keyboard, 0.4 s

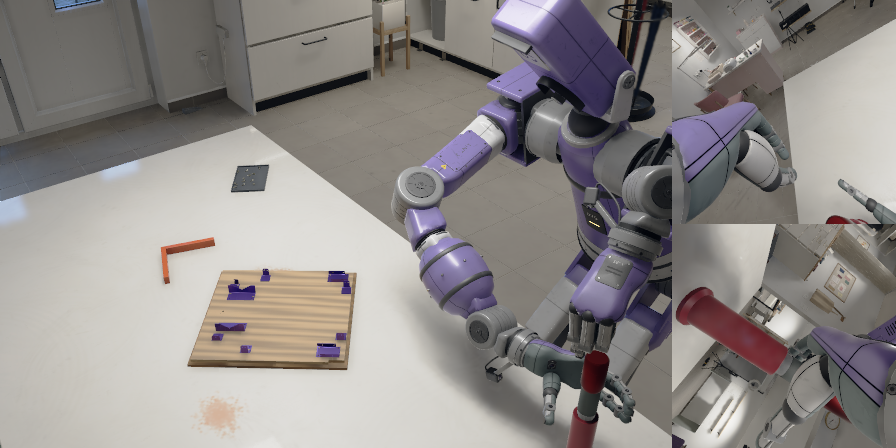R 337 844 727, 3 0 -100, 100 1 3, 96, tips 15 -12 123, 21 106 124, 4 106 125, -12 107 122. L 301 664 695, 0 100 0, 68 0 73, 5, tips 15 -32 124, 15 -62 125, 7 -44 74, -10 -41 66. Base. Camera 983, -3 55 84, 100 6 0

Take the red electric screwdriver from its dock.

R> d1 s20
